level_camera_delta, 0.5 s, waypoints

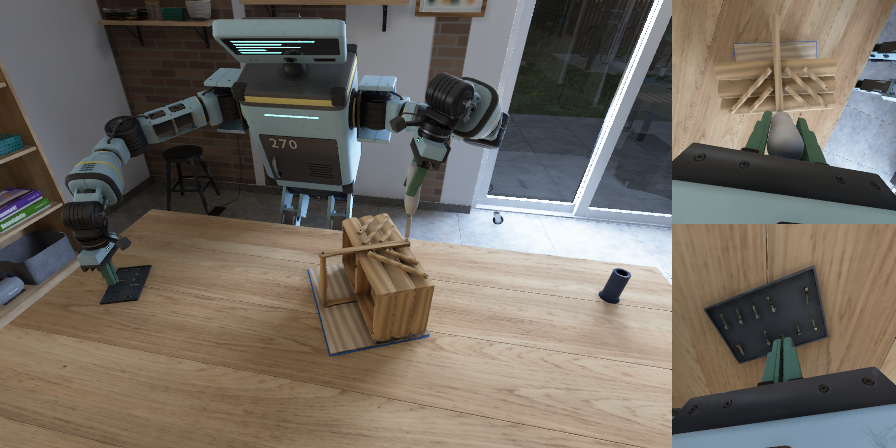R -626 675 765, -1 100 -1, 6 -1 -100, 2. L 169 376 740, -26 97 2, 4 0 100, 34. Base. Camera 1468, 0 54 84, 100 0 0

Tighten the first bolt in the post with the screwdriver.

R500500500500500500502 L500511500500500500490 B500500500
